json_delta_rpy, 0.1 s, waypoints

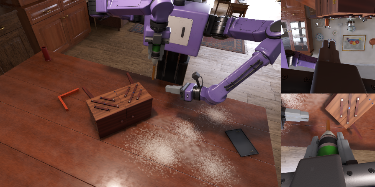R 423 3 381, 1 0 -100, 26 -97 1, 37. L 425 85 221, -11 -96 -26, 96 -17 21, 2. Base. Camera 1066 182 785, -68 -25 -69, -38 93 3

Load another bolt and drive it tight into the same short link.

{"right": {"position": {"x": 0.0, "y": -0.4, "z": 1.0}, "rotation": {"roll": 0.1, "pitch": 0.6, "yaw": -0.3}, "grip": 0.29}, "left": {"position": {"x": 0.7, "y": -43.0, "z": 8.5}, "rotation": {"roll": -4.5, "pitch": 11.3, "yaw": 2.0}, "grip": 0.00}}
